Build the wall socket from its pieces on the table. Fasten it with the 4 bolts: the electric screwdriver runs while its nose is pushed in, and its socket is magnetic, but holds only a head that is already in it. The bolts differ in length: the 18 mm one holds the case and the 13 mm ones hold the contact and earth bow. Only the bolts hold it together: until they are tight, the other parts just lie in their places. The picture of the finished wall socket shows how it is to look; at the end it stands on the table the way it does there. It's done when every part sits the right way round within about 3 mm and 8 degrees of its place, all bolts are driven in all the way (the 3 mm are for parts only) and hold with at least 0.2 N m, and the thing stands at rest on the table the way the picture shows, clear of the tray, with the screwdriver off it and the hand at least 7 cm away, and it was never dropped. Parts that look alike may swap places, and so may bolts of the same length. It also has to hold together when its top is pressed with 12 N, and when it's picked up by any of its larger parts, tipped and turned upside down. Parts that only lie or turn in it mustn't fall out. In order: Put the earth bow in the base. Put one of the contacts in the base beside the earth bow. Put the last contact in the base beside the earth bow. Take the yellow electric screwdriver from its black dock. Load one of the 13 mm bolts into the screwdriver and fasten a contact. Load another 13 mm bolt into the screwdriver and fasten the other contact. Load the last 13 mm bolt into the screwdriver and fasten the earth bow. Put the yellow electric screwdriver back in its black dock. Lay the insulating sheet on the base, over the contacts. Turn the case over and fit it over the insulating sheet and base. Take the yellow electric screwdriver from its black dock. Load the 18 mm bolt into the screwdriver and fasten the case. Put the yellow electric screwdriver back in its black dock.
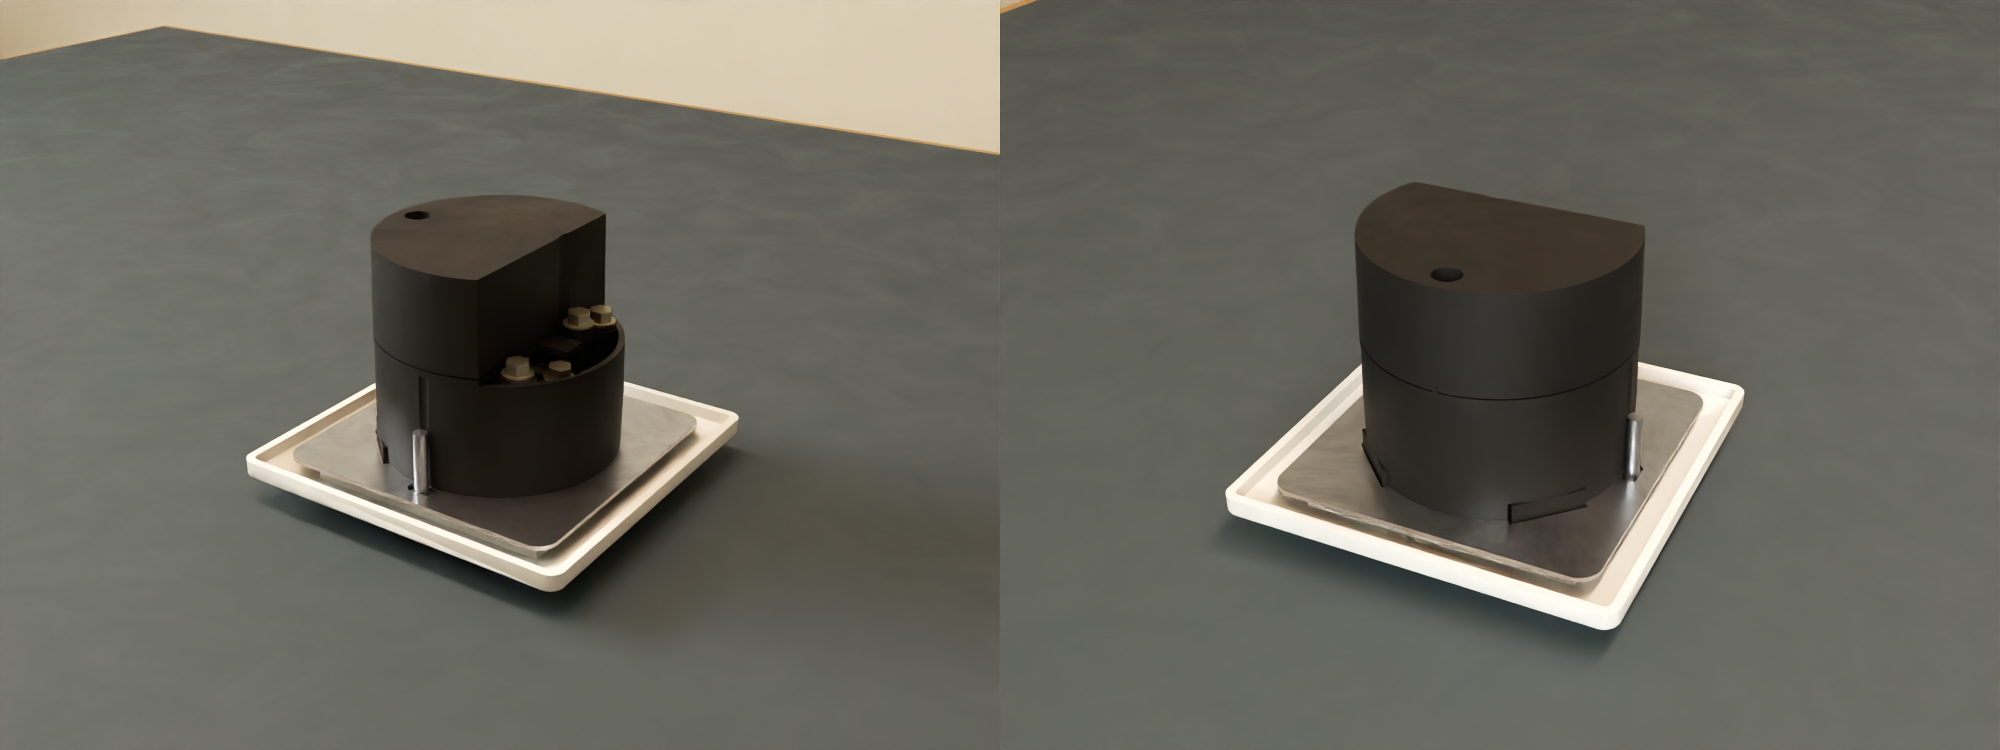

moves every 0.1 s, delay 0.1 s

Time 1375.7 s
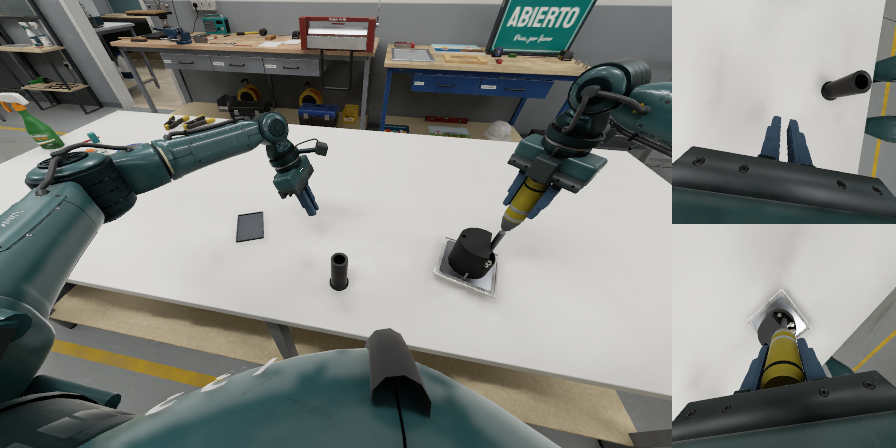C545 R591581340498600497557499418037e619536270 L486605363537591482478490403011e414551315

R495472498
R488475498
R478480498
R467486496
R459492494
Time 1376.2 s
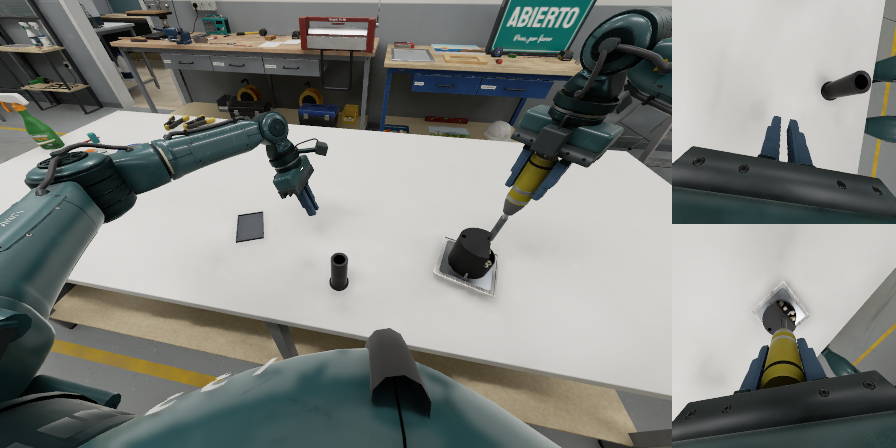C545 R584569339498600497556499417037e617531272 L486605363537591482478490403011e415551315

R453497494
R451500495
R450499496e481494518
R450497495
R449496494
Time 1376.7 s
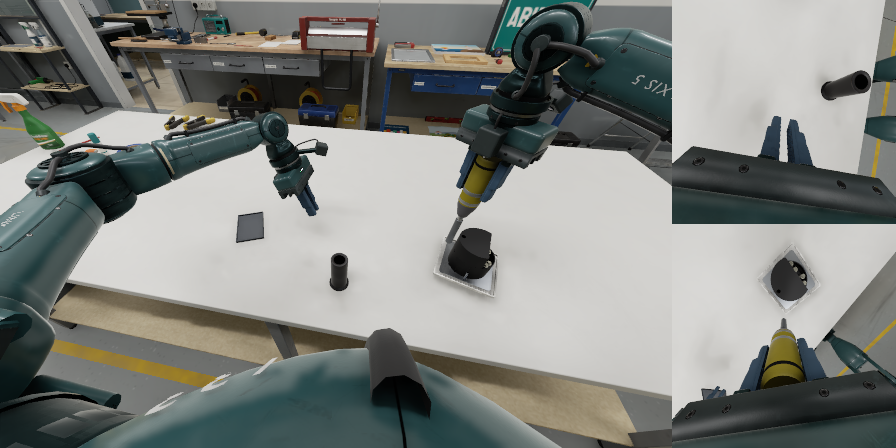C545 R558568336498600497556498417037e609530280 L486606363537591482478490403011e415551315

R449497494
R449498494
R448498494
R449497496
R450496498
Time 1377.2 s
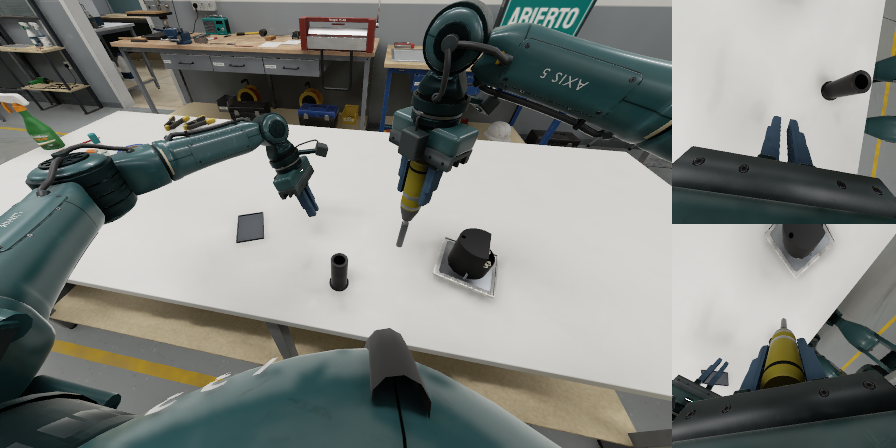C545 R530568333498600497556498417037e594527291 L487606363537591482478490403011e415551315

R451497498
R453498497
R459500496
R466504495
R477508496
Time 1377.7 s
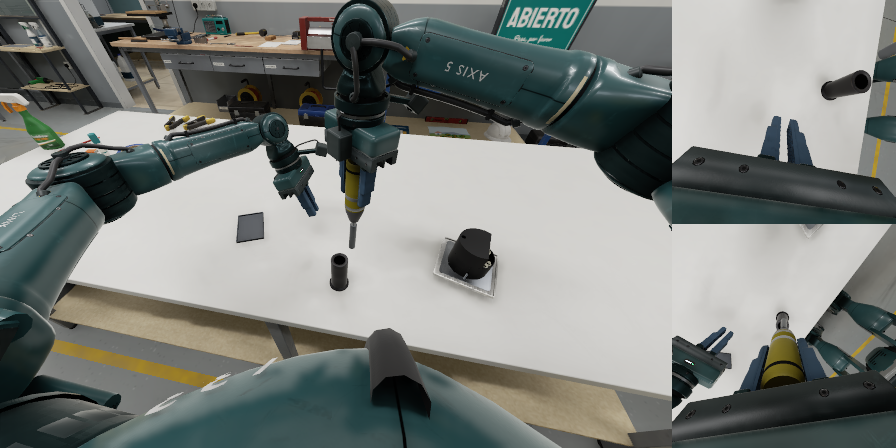C545 R506567331498600497557498418037e574525298 L487606363537591482478490403011e415551315

R488511498
R496508498
R499504498
R500501499
hold
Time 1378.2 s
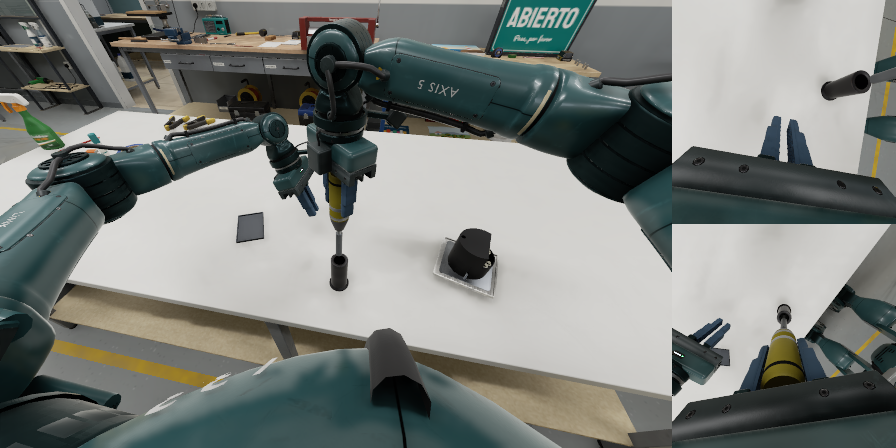C545 R501572330498600497557498418037e569527299 L487606363537591482478490403011e415551315

hold
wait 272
R500501500
R501503500
R501511500
R500519500
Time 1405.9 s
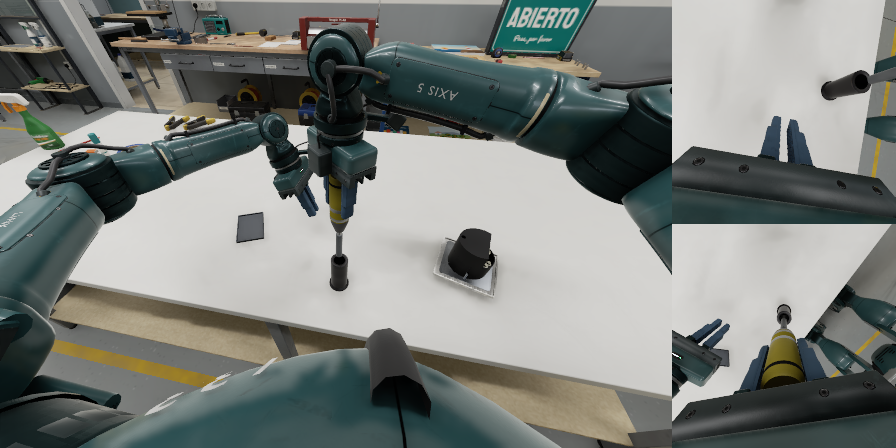C545 R501573330498600497557498418037e569527299 L487606363537591482478490403011e415551315

R500526499
R500530499
R501530500
R501529499
R500525499
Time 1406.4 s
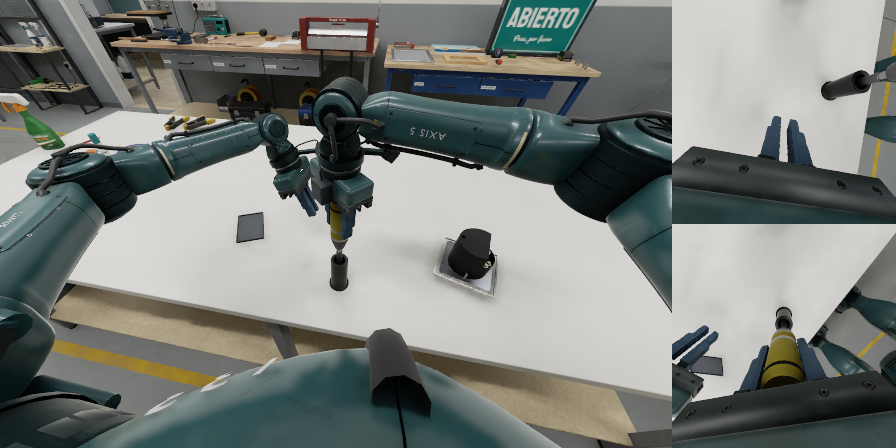C545 R501587330498600497556498417037e571535300 L487606363537591482478490403011e415551315

R500520499
R500515500
R500511500
R500507500
R500504500
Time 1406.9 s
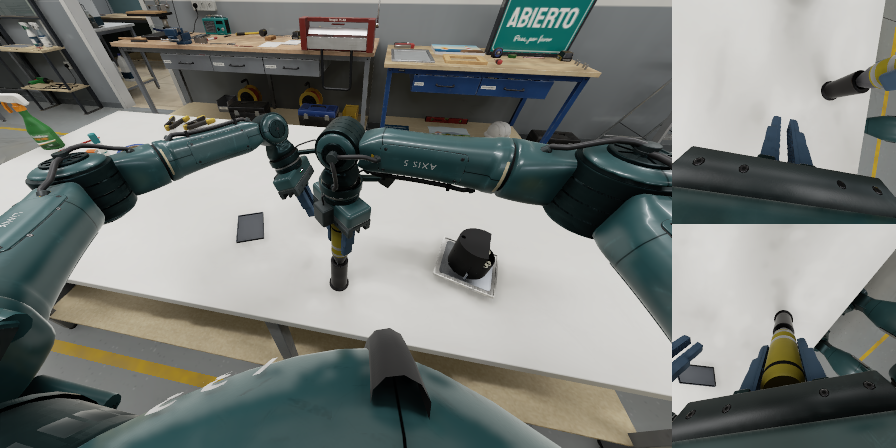C545 R502598330498600497556498418037e571540300 L487606363537591482478490403011e415551315

hold
hold
hold
R501499500
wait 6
R501500500500500499515
hold
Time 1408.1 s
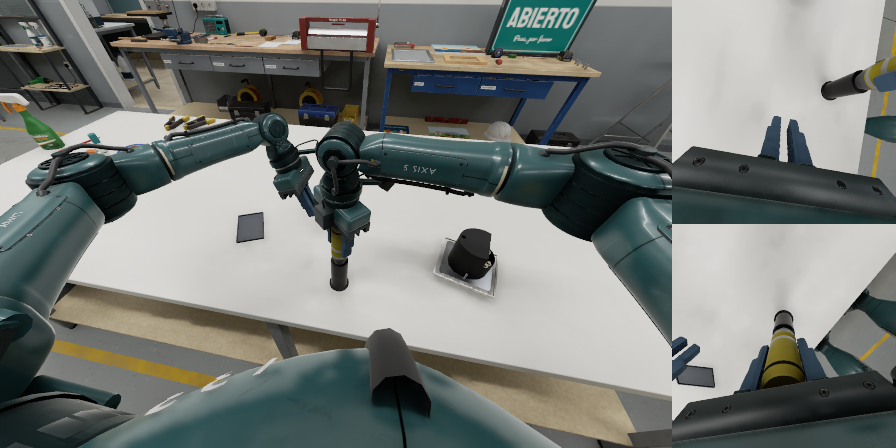C545 R501599330497600497557499418037e571541300 L487606363537591482478490403011e415551315

hold
hold
hold
hold
hold
R500498500
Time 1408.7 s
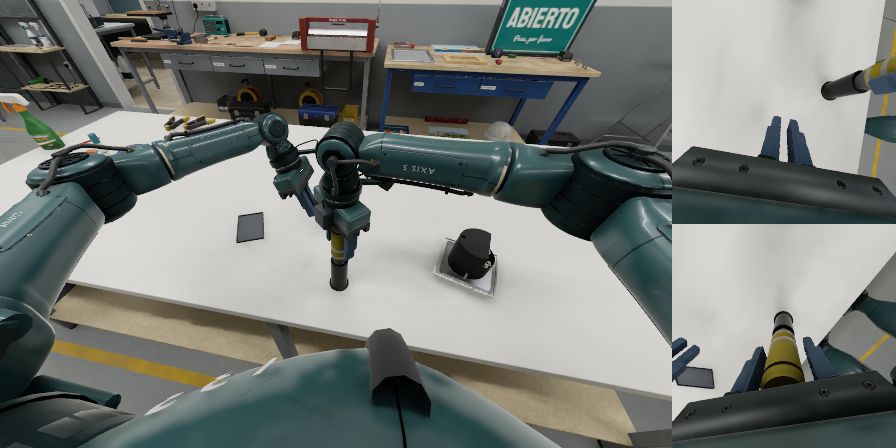C545 R502599330498600497556498418052e571541300 L487606363537591482478490403011e415551315

R500493499
R500483499
R499474499
R499465500
R499461501
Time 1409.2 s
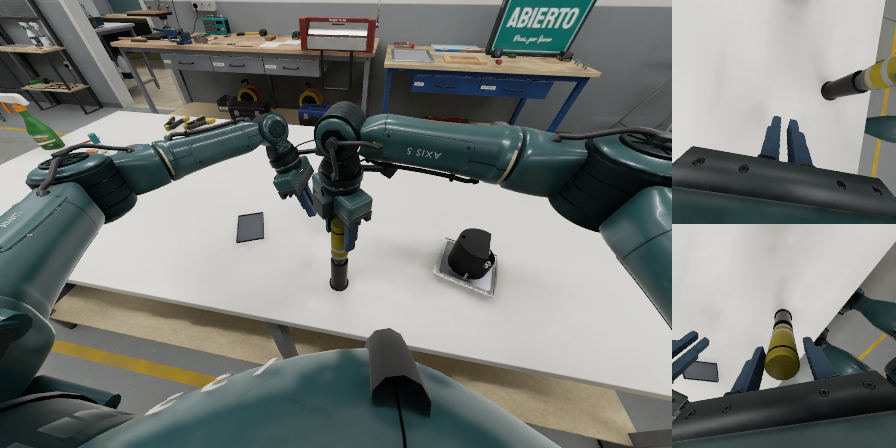C545 R502591329498600497557498418052e571537300 L487606363537591482478490403011e415551315

R500464502
R500471501
R500480500
R500489500
R500496500
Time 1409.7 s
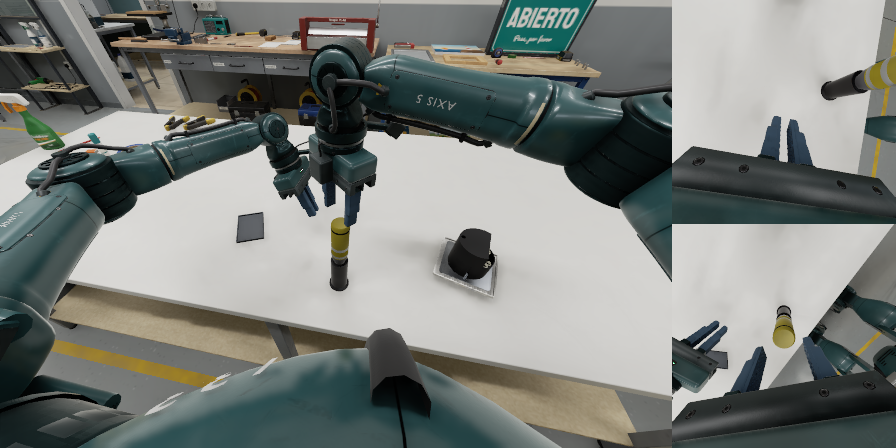C545 R501575330498600497557498418052e570529299 L487606363537591482478490403011e415551315

R500499500
hold
hold
hold
hold
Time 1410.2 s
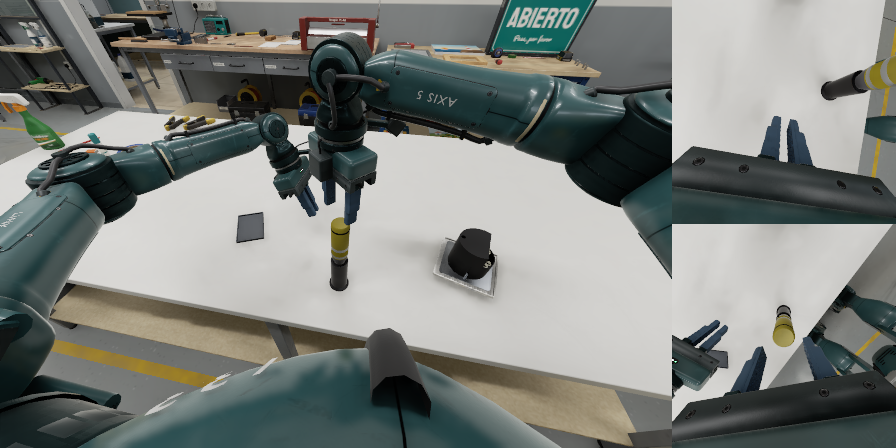C545 R501574330498600497557498418052e570528299 L487606363537591482478490403011e415551315

hold
hold
hold
hold
hold
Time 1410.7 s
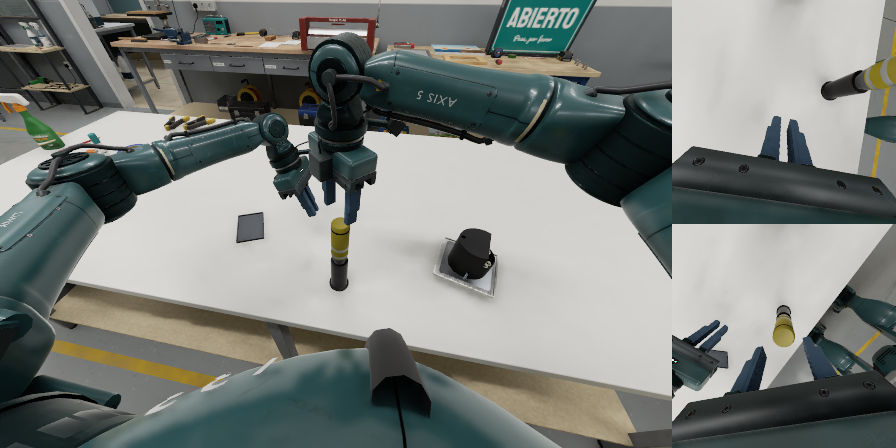C545 R501574330498600497557498418052e570528299 L487606363537591482478490403011e415551315

done
